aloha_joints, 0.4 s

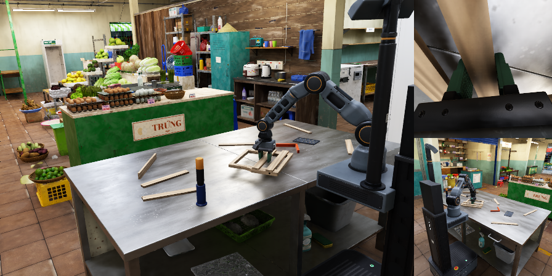R joints -22 43 94 0 42 83, 520 182 809, 0 -1 -100, 88 48 0, 34. Torso joints 455. Base. Camera -688 1337 1415, 80 -53 -28, -56 -83 -4
[-0.376, 0.758, 1.645, 0.001, 0.738, 1.455, 0.36, 0.455, 0.000, 0.000, 0.000]

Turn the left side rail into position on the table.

[-0.435, 0.725, 1.701, 0.000, 0.716, 1.814, 0.01, 0.455, 0.000, 0.000, 0.000]
